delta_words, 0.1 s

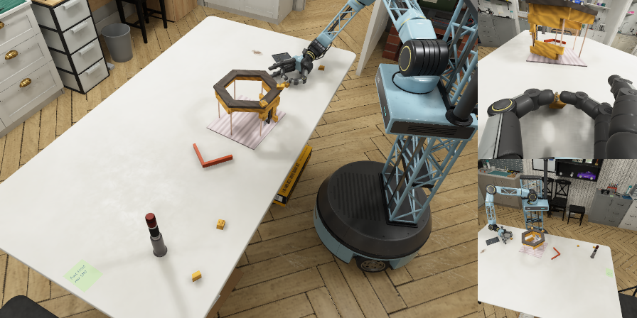R 248 1121 1584, -62 23 -75, -78 -8 62, 8, tips 0 -17 158, 30 100 174, 0 14 160, -30 100 174. Base. Camera 1154, 0 73 68, 100 0 0

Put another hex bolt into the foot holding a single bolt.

R up 8 near 1 tipaway 0 open 8t500495500i500513492m500506500r500515491 B500500500
